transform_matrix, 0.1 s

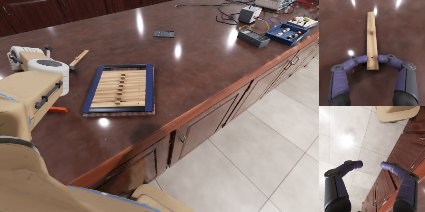R 414 -366 175, 0 0 -100, 17 99 0, 39, tips 0 -28 130, 0 27 131. L 451 774 8, 74 23 -63, 29 -96 0, 19, tips 0 19 130, 0 -17 131. Base. Head 28 50. Camera 106 37 463, 56 30 -77, 47 -88 0
right matrix: -0.986 0.168 0.001 0.414 0.168 0.986 0.001 -0.366 -0.001 0.002 -1.000 0.175; gripper: 0.039; thumb: 0.000 -0.028 0.130; index: 0.000 0.027 0.131
left matrix: 0.604 0.295 0.741 0.451 0.184 -0.956 0.230 0.774 0.776 -0.003 -0.631 0.008; gripper: 0.019; thumb: 0.000 0.019 0.130; index: 0.000 -0.017 0.131
base: 0.000 0.000 0.000
head: 0.489 0.874

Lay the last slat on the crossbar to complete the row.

right matrix: -0.986 0.168 0.001 0.414 0.168 0.986 0.001 -0.366 -0.001 0.001 -1.000 0.175
left matrix: 0.661 0.203 0.722 0.431 0.138 -0.979 0.148 0.757 0.737 0.002 -0.675 0.007; gripper: 0.005; thumb: 0.000 0.013 0.126; index: 0.000 -0.007 0.126
